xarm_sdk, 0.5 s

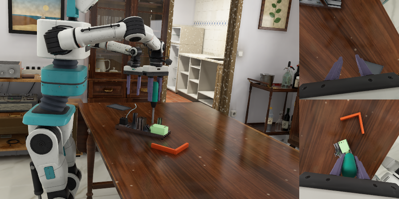R 480 -6 964, 1 -1 -100, -86 -51 0, 37. L 389 401 907, 0 0 -100, -97 25 0, 50. Base. Camera 319 -1539 1292, 9 97 -21, 99 -8 7
right.set_servo_cartesian([480.4, -6.2, 964.2, 180.0, -0.9, -59.7])
right.set_gripper_position(244)
left.set_servo_cartesian([388.9, 400.6, 907.3, 179.9, -0.1, -104.8])
left.set_gripper_position(335)
base.move(0.0, 0.0, 0.0)

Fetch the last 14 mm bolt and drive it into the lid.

right.set_servo_cartesian([481.0, -5.8, 954.9, 180.0, -0.9, -59.7])
right.set_gripper_position(3)
left.set_servo_cartesian([388.7, 400.6, 907.4, 180.0, -0.1, -104.8])
base.move(-0.1, 0.1, 0.0)
